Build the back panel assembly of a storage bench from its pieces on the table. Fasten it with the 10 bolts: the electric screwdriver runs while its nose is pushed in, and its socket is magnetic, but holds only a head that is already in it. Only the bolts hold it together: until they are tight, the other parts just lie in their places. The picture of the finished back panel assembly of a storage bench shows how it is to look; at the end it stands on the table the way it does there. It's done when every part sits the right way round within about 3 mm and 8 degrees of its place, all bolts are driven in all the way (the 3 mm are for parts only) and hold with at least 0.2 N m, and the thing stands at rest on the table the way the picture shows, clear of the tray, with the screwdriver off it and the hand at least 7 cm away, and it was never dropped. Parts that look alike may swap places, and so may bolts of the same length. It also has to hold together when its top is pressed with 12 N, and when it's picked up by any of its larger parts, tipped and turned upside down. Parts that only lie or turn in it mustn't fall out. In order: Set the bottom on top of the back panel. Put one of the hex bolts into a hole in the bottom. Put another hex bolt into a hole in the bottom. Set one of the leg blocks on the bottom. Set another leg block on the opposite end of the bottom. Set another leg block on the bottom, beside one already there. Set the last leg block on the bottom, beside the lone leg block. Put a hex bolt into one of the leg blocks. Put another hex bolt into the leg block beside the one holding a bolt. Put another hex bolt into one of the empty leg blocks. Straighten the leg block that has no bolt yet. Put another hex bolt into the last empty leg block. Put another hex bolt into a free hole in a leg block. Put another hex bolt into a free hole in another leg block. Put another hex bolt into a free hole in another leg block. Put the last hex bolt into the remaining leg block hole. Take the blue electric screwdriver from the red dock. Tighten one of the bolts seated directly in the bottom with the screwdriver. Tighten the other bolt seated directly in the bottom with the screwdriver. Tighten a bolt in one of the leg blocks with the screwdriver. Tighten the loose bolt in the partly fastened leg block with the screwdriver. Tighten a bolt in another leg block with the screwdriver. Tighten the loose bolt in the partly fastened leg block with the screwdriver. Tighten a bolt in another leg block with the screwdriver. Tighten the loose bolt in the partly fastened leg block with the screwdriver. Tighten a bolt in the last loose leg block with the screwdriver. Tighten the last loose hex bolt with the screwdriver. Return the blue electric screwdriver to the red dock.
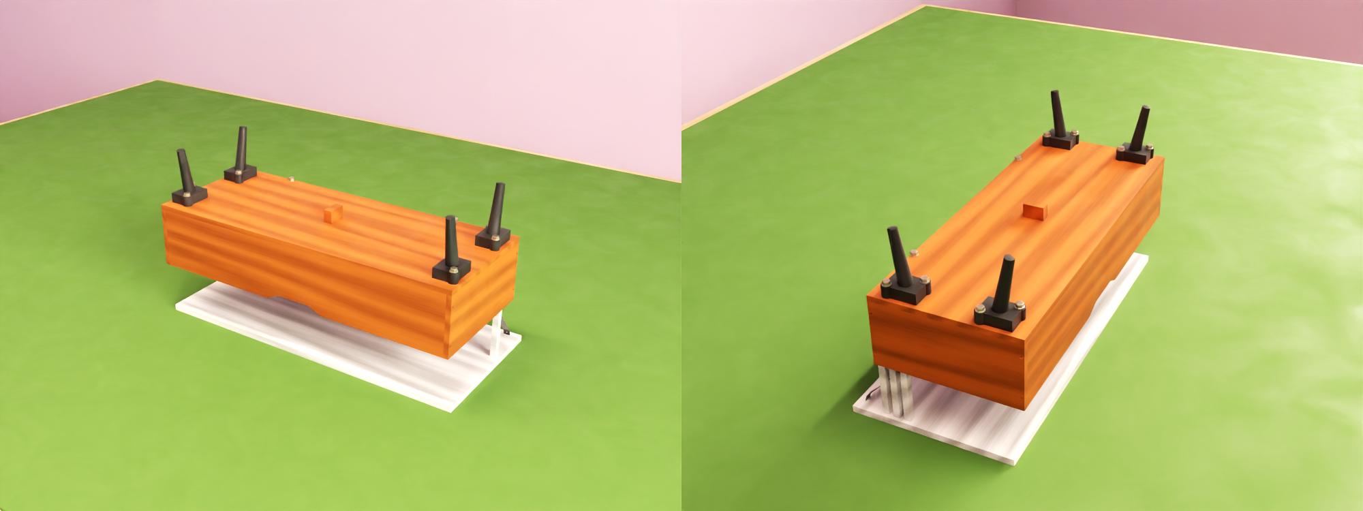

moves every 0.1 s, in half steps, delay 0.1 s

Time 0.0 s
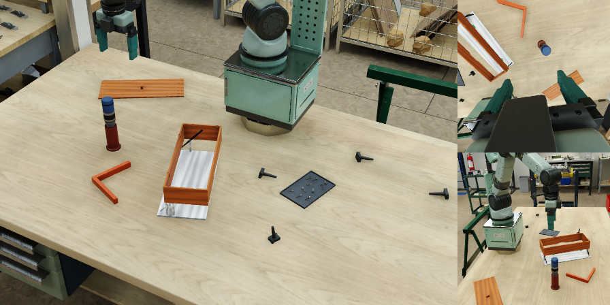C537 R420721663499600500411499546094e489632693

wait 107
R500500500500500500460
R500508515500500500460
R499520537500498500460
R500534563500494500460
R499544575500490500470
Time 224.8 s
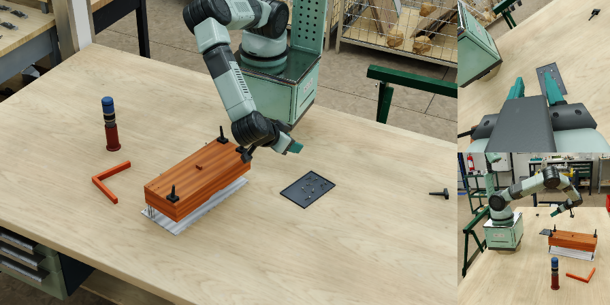C537 R549764611556562555562513423044e486678636

R604534487493528504500
R606534486492528506500e544500480
R606534488492528506500
R605534492492526506500
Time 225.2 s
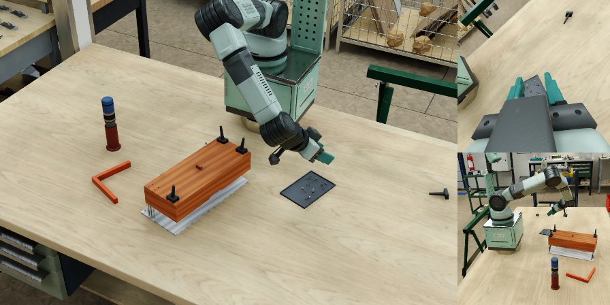C537 R571771608563567540545511412044e494679632

R606534494492526506500
R604534494492528506500
R604532495492528506500
R601530499492526506500
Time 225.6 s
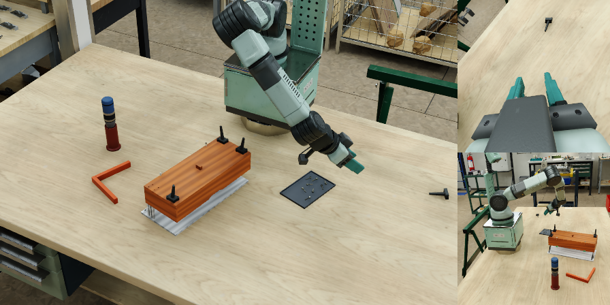C537 R594778607566571524527508404044e506680627

R604530502492526506500
R608530503494528507500
R603530504493528508500
R600532507493526508500
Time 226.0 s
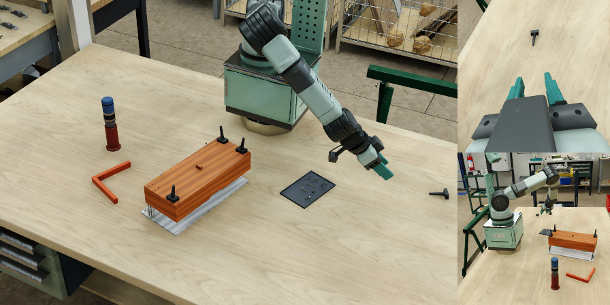C537 R617784607566575508507504400044e522682623

R600534509494524507500
R599534511494522507500
R588528512496518505500
R576524512497512503500
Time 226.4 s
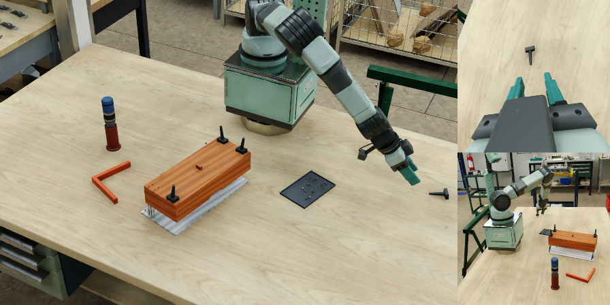C537 R638791609562578495491501400044e546684624

R559520505
R542514500
R522508496
hold
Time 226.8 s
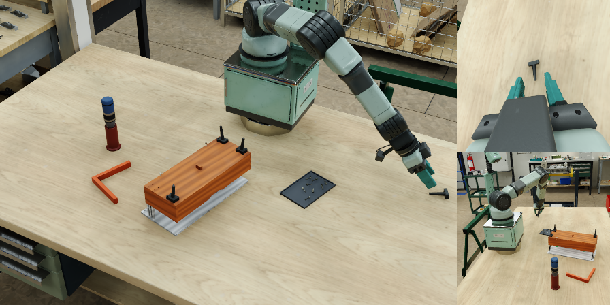C537 R649795610561579492487500401044e560687628

hold
hold
hold
hold
R500500500
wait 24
R502504501500502500476
R508516500500506500500
R515526500500510500500
